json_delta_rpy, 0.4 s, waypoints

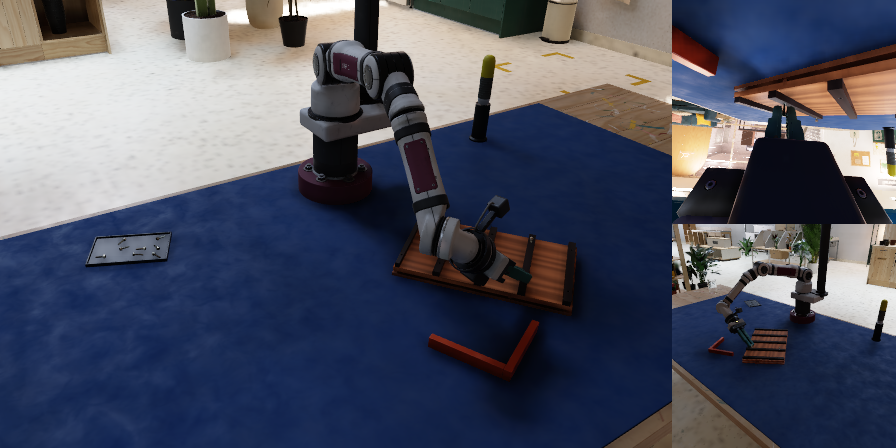R 507 64 47, 0 81 -59, -100 0 0, 6. Camera 1036 -634 653, -72 44 -53, 52 85 1

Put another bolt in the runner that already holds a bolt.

{"arm": {"position": {"x": -0.1, "y": -0.1, "z": -4.2}, "grip": 0.00}}
